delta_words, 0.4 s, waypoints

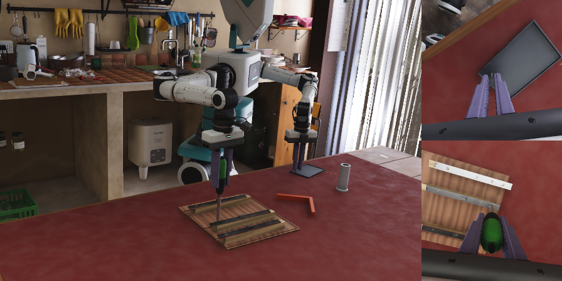R 58 527 1291, 1 100 -1, -78 0 -63, 30. L 415 673 1864, 0 100 -1, 98 0 21, 12. Base. Camera 702, 2 29 96, 100 -5 0

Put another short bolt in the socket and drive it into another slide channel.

R down 2 away 1 close 10 L right 0
